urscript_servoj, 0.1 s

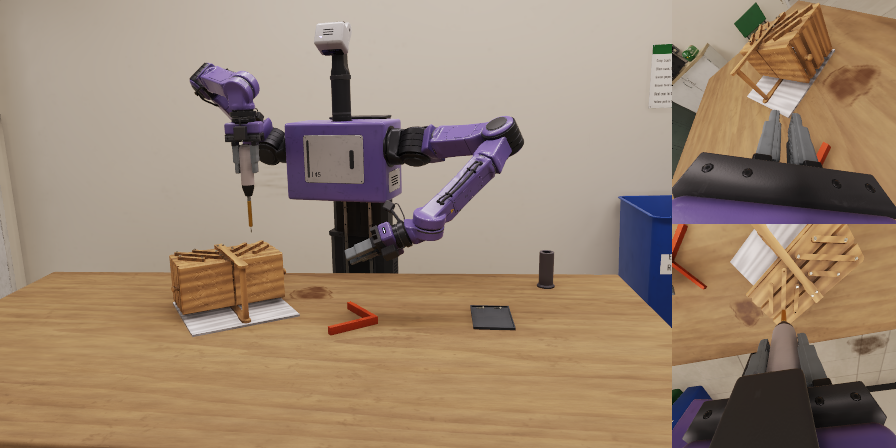R joints 149 30 53 103 -14 -97 67, 443 -116 1123, 1 0 -100, 26 -97 0, 36. L joints 122 70 27 111 16 -42 29, 468 192 909, 23 -89 -40, -75 10 -65, 14. Torso joints 730. Base. Camera 1859 765 1324, -89 -39 -21, -40 92 -4
servoj([2.5923, 0.5208, 0.9194, 1.8041, -0.2377, -1.6917, 1.1744]) # right
rq_move(159) # right
servoj([2.1212, 1.2224, 0.4736, 1.9403, 0.2717, -0.7274, 0.5043]) # left
rq_move(217) # left
set_torso([0.730])
set_base([0.000, 0.000, 0.0000])

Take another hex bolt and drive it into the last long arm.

servoj([2.6275, 0.6239, 0.8701, 1.9095, -0.2872, -1.6808, 1.1604]) # right
rq_move(251) # right
servoj([2.2492, 1.2950, 0.3674, 1.8966, 0.0236, -0.8127, 0.3662]) # left
set_base([0.000, 0.000, -0.0001])
